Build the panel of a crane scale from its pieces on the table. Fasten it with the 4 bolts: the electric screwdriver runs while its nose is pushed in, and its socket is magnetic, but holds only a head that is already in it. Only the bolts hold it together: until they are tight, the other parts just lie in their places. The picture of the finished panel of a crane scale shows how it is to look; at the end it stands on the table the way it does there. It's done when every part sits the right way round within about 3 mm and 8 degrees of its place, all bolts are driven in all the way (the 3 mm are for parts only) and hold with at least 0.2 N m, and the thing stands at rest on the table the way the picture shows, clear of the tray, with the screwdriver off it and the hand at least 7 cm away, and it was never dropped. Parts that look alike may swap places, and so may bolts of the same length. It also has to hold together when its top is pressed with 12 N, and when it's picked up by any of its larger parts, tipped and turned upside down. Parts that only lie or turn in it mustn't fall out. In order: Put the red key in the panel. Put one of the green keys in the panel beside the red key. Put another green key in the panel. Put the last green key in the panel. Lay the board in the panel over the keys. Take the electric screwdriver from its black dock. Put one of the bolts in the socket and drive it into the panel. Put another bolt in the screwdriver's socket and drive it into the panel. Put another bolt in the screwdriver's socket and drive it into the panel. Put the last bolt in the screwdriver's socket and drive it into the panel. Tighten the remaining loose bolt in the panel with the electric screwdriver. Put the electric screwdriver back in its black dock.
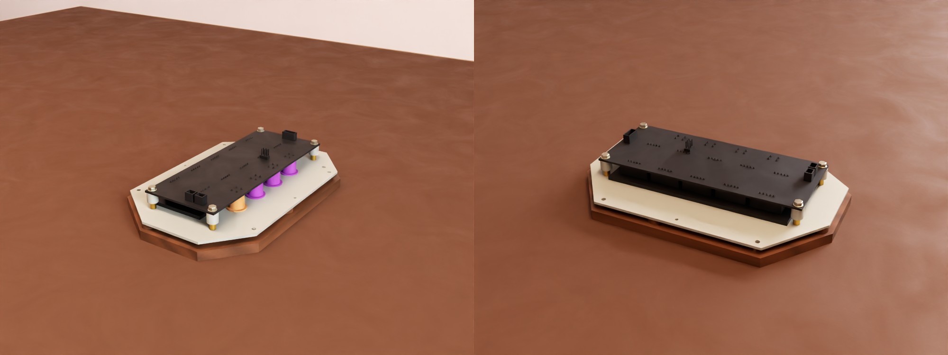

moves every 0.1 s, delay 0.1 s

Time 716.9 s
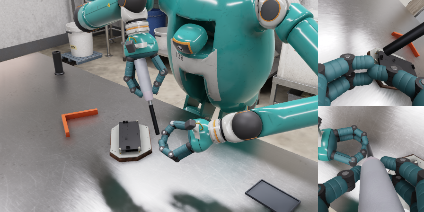C528 R491592447516593466404523517018t500483643i512520645m488516645e439562523 L498626435411538525501448585000t500505629i512496631m488496631e622590438

Li500501499
Lt500499499i500502499m500502499
Lt500497498i500503498m500503498
hold
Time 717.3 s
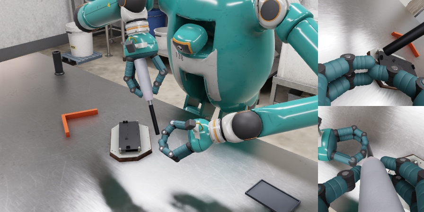C528 R491592447516593466404523517018t500483643i512520645m488516645e439562523 L498626435411538525501448585000t500505629i512496631m488496631e622589438

hold
hold
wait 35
R500499501500499500500
R498499505498498498500
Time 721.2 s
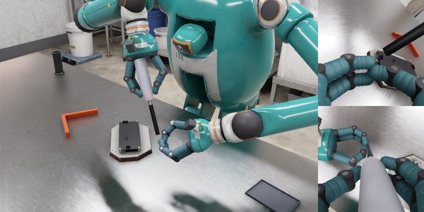C528 R491592447516593466404523517018t500483643i512520645m488516645e439562524 L498626435411538525501448585000t500505629i512496630m488497630e622589438

R496499507496497497500
R495500508495497497500
R496500507496497498500
hold
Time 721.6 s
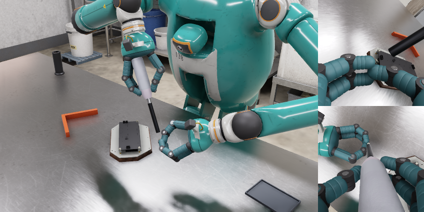C528 R489592450522590461404528511018t500483643i512520645m488516645e435565529 L498626435411538525501448585000t500505629i512496630m488497630e622590438

hold
hold
hold
hold
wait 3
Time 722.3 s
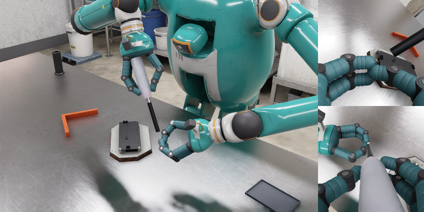C528 R489592450522590461404528510018t500483643i512520645m488516645e435565529 L498626435411538525501448585000t500505629i512496630m488497630e622589438

hold
Rm500482492
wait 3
L500499501
L500497502
L499495503
L498494504
L498494503
